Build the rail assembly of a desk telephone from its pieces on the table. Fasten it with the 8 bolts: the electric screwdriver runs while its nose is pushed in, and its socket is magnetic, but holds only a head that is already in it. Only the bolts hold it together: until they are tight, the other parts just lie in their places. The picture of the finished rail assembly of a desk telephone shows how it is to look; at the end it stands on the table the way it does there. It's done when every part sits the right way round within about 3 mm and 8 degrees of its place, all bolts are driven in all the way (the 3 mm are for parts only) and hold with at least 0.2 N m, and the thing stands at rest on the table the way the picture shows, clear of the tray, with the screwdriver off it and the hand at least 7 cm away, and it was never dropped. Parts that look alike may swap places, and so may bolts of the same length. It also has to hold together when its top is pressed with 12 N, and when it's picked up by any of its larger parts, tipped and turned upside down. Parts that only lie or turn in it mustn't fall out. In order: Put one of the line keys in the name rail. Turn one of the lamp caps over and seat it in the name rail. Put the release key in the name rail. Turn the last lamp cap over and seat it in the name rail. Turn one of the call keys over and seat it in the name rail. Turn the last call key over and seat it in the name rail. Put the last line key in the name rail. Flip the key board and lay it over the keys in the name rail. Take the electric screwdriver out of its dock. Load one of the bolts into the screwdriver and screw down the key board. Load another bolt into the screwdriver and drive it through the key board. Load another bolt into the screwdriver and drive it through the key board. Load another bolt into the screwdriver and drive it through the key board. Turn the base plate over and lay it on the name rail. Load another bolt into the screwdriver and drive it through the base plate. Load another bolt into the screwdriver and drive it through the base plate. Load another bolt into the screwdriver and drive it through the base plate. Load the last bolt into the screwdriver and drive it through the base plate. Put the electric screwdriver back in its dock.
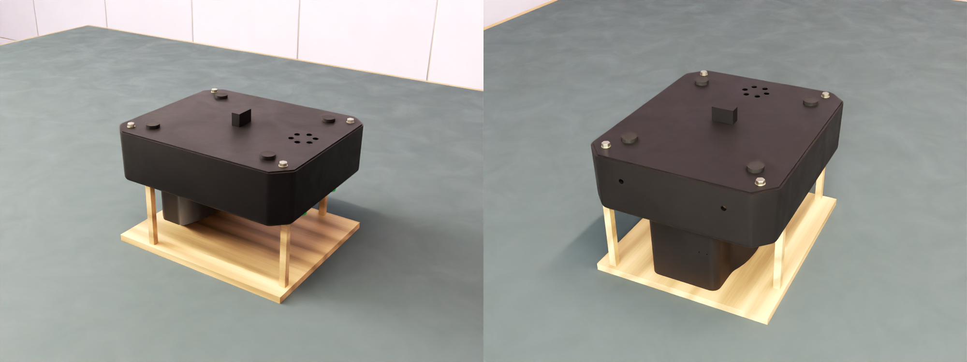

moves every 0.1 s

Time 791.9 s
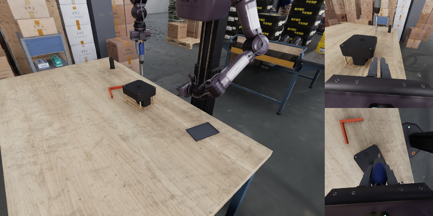C534 R466583528501600501592499540030e441472581 L513622494426521564566501575007e613557479

R475508519e493523533
R485509512500499500500e496520520
R493508505 Le501500497
R498506501
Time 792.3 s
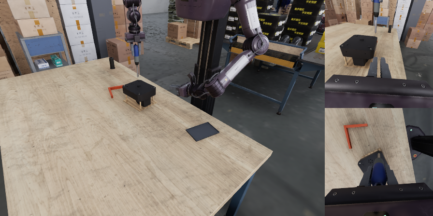C534 R460588532501600501591499541030e439480592 L513622494426521564566501575007e613557478

hold
R502499500
R501499501
hold
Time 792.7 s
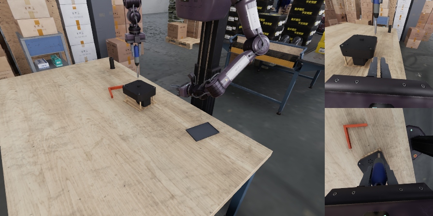C534 R460588532501600501591499541030e439481591 L513622494426521564566501575007e613557478

hold
hold
hold
hold
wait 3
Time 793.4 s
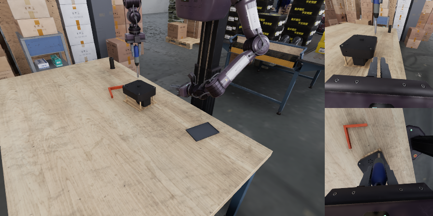C534 R460588532501600501591499541030e439481591 L513622494426521564566501575007e613557478

hold
hold
hold
hold
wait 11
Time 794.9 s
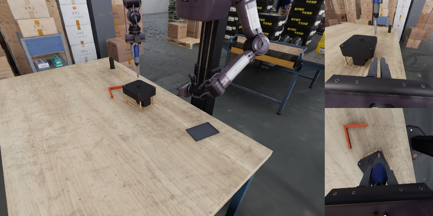C534 R460588532501600501591499541030e439481591 L513622494426521564566501575007e613557478

hold
hold
hold
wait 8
R502500500
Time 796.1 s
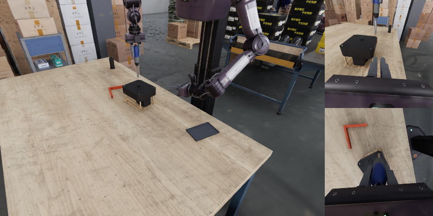C534 R460588532501600501591499541030e439481591 L513622494426521564566501575007e613557478

R502501499
R502502498
R502503497
R501503498
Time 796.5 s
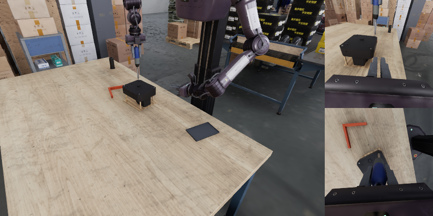C534 R460590531501600501591499541030e439482590 L513622494426521564566501575007e613557478

hold
hold
hold
R501499501
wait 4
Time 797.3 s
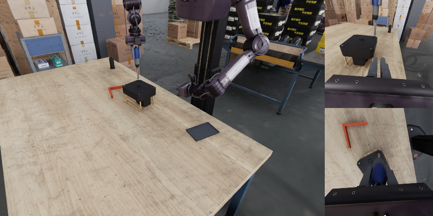C534 R460590531501600501591499541030e439482589 L513622494426521564566501575007e613557478

R501500500
hold
R501500501
R501500501
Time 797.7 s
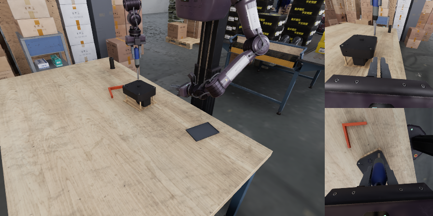C534 R460591531501600501591499541030e439482589 L513622494426521564566501575007e613557478

R501500501
R501500501
R501501501
hold
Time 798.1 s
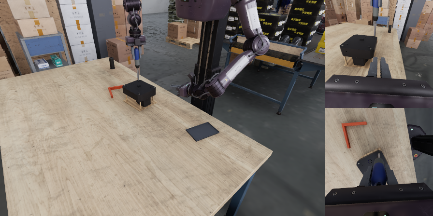C534 R461592531501600501591499541030e438483589 L513622494426521564566501575007e613557478

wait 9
R501500501
R501502501
R501502501
R501502501e499506500
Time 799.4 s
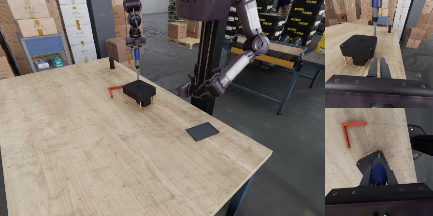C534 R461592531501600501591499541030e438483589 L513622494426521564566501575007e613557478

R501503501 Le499500500
R500504501
R501504501e499509501
R501504501 Le499499500
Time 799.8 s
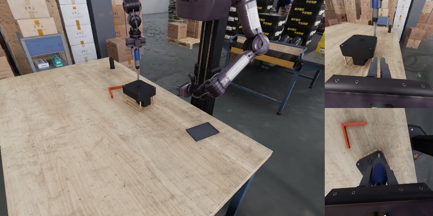C534 R461593531501600501591499541030e438486589 L513622494426521564566501575007e612556478

R501506501e500505499
hold
R501505501
hold
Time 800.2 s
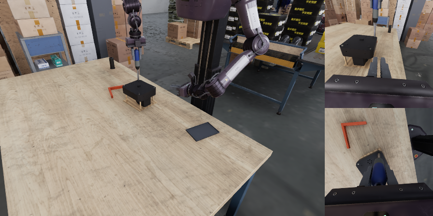C534 R461593530501600501591499541030e438487589 L513622494426521564566501575007e613557478

R500505501
hold
hold
hold
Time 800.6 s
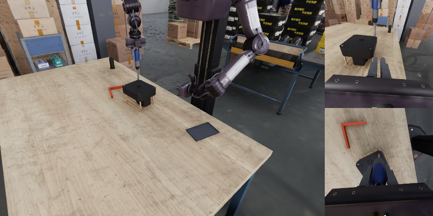C534 R460594530501600501591499541030e438487589 L513622494426521564566501575007e613557478

hold
hold
hold
hold
